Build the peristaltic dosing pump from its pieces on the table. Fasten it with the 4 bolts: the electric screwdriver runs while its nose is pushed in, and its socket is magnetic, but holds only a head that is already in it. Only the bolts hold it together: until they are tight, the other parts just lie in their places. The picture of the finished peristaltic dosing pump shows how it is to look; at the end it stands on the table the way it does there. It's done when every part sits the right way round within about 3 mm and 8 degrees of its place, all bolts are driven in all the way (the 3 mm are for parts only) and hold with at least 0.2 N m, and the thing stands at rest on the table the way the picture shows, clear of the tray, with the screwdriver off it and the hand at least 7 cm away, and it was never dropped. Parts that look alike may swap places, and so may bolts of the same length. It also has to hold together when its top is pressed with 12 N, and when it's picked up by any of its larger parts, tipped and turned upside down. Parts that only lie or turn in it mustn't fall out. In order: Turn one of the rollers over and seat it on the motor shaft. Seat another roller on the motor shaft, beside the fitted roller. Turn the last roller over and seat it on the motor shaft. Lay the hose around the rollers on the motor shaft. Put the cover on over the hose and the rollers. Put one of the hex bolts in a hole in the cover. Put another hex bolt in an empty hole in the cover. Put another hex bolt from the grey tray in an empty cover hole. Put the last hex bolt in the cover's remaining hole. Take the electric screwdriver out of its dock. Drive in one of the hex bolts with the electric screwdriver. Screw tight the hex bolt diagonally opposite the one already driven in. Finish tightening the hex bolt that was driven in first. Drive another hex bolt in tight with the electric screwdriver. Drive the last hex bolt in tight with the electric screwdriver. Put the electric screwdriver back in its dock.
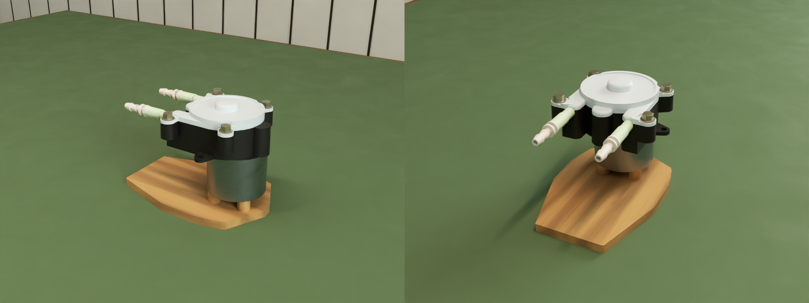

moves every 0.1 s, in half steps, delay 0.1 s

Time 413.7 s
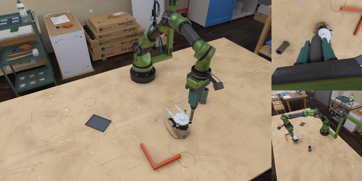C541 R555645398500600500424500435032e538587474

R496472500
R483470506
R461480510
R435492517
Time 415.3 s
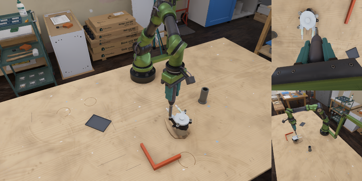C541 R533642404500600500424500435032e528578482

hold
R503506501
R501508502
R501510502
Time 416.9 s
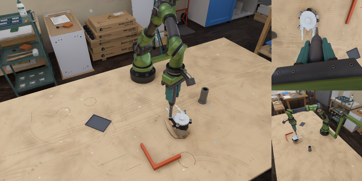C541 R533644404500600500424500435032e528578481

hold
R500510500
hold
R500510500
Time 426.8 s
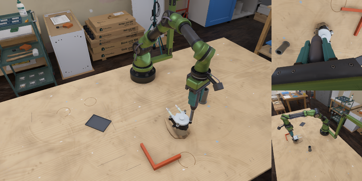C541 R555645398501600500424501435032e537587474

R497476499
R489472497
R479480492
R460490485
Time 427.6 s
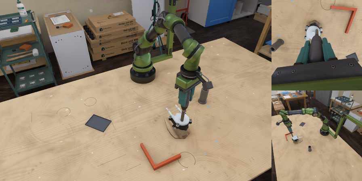C541 R543641393500600500424501435032e533587471

R484508493
R493506497
R499504498
R499504498
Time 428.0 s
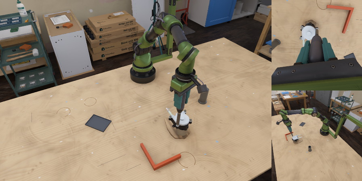C541 R540642392500600500424500435032e531588469

R500504500
R500504500
R500506500
R500510500
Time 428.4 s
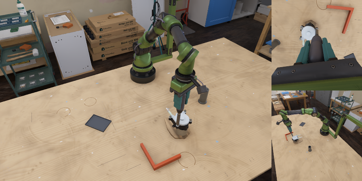C541 R540643392500600500424500435032e531588469

R500512500
R500512500
hold
hold
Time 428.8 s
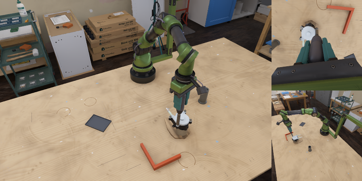C541 R539644392501600500424501435032e531588469

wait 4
R500506500
R500510500
R500514500
hold
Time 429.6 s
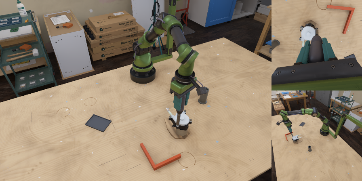C541 R540644392500600500424501435032e532588469

R500510500
R500512500
hold
hold
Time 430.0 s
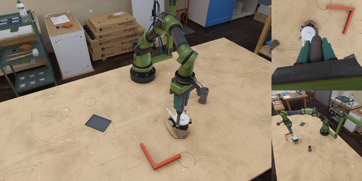C541 R540645392500600500424500435032e532588469

hold
hold
hold
hold
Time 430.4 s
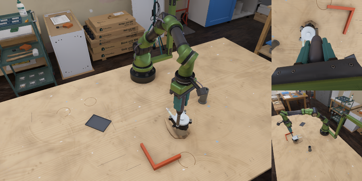C541 R540645392500600500424500435032e532588469

R500512500
hold
R500512500
R501512502
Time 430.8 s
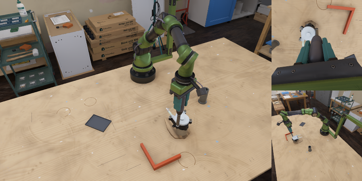C541 R540645392500600500424500435032e532588469

hold
R501512502
R499512503
hold
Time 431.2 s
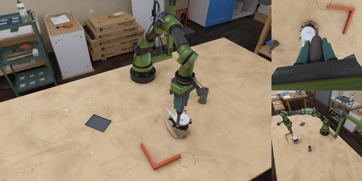C541 R540645392500600500424500435032e532588469

R501514502
hold
hold
hold
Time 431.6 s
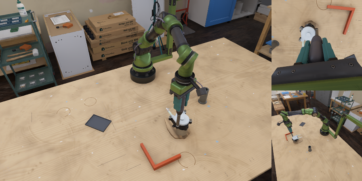C541 R540646392500600500424500435032e532587470

R501514502
hold
R501514502
hold
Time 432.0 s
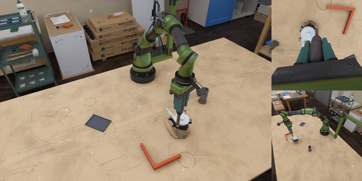C541 R540646392500600500424500435032e532587470

R501514502
hold
R501514502
hold
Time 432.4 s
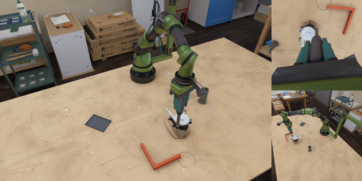C541 R540646392500600500424500435032e532587470

R503516501
hold
hold
R501516502
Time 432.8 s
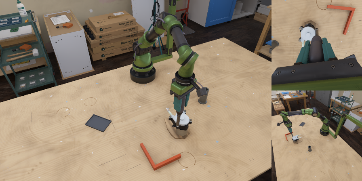C541 R540646392500600500424500435032e532588470

hold
hold
hold
hold
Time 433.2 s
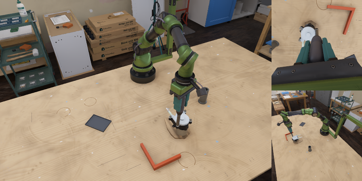C541 R540646392500600500424500435032e532587470

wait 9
R501510502
R502500499
R502488499
R500480500
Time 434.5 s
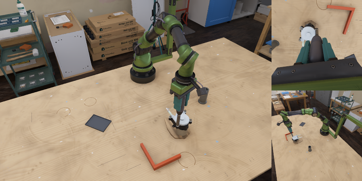C541 R540645392500600500424500435032e532588469

R503472505
R510472515
R520482532
R532492555
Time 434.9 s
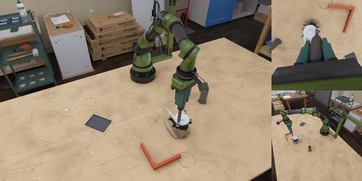C541 R541641394500600500424500435032e532587470

R540498567
R540496567
R531498554
R520504535
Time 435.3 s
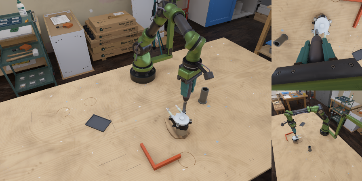C541 R549640408500600500424500435032e533579483

R511508517
R504508507
R501506502
R500506500
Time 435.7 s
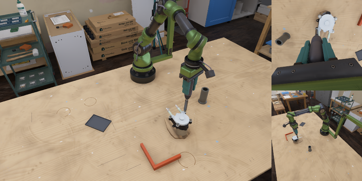C541 R551642412500600500424500435032e533577487

R500506500
R500506500
R500506500
R499510498
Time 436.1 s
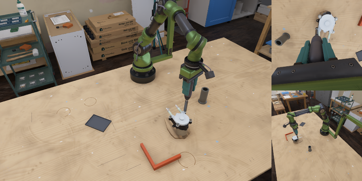C541 R551643411500600500424501435032e533577487

R500512500
R500512500
hold
hold
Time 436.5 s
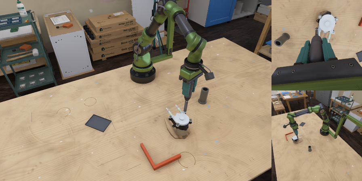C541 R551644411500600500424501435032e533577486

hold
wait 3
R500508500
R500512500
R500512500
